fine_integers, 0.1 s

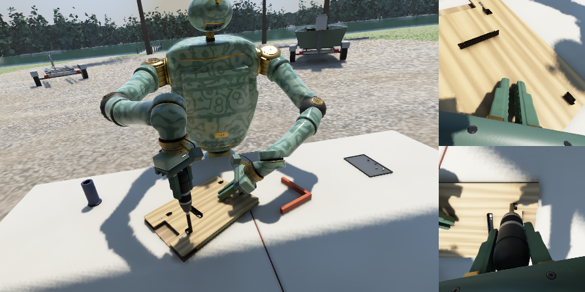R 603 -171 168, 1 -1 -100, 73 -68 1, 35. L 478 -57 36, -17 -77 -61, -98 22 0, 10. Base. Camera 1126 -124 534, -89 10 -44, 15 98 -9
60276,-17095,16832,28742,12482,32,3501,47816,-5744,3584,14574,-18182,7166,973,0,0,0

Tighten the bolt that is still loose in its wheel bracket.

60293,-17142,17167,28762,12477,89,40,47796,-5692,3239,14613,-18222,7093,987,7,16,1
